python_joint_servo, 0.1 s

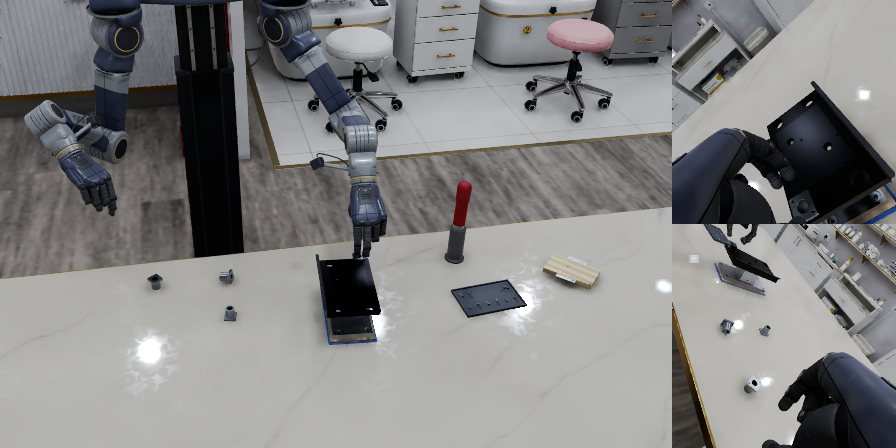R joints 63 17 -32 111 53 -98 -50, 423 -270 163, 14 11 -98, 75 63 18, 18, tips 15 24 125, 15 70 125, 6 44 74, -10 40 66, -21 39 59. L joints 41 45 -47 76 31 -66 2, 627 286 130, 5 0 -100, -100 8 -5, 34, tips 15 -23 124, 24 -72 125, 7 -72 125, -10 -40 66, -21 -39 59. Torso joints 592. Base. Camera 1972 -73 1149, -80 18 -57, 21 98 2
right.servo_j([1.094, 0.292, -0.558, 1.935, 0.925, -1.709, -0.864])
right.gripper.move(0.018)
right.move_thumb(0.015, 0.024, 0.125)
right.move_index(0.015, 0.070, 0.125)
right.move_middle(0.006, 0.044, 0.074)
right.move_ring(-0.010, 0.040, 0.066)
right.move_little(-0.021, 0.039, 0.059)
left.servo_j([0.717, 0.778, -0.821, 1.319, 0.535, -1.160, 0.040])
left.gripper.move(0.034)
left.move_thumb(0.015, -0.023, 0.124)
left.move_index(0.024, -0.072, 0.125)
left.move_middle(0.007, -0.072, 0.125)
left.move_ring(-0.010, -0.040, 0.066)
left.move_little(-0.021, -0.039, 0.059)
torso.move(0.592)
base.move(0.000, 0.000, 0.000)

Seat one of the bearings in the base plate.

right.move_index(0.016, 0.070, 0.125)
right.move_middle(0.006, 0.044, 0.075)
left.servo_j([0.716, 0.764, -0.824, 1.306, 0.527, -1.138, 0.034])
left.gripper.move(0.012)
left.move_thumb(0.016, -0.039, 0.121)
left.move_index(0.023, -0.065, 0.124)
left.move_middle(0.006, -0.065, 0.123)
left.move_ring(-0.010, -0.040, 0.063)
left.move_little(-0.021, -0.039, 0.057)
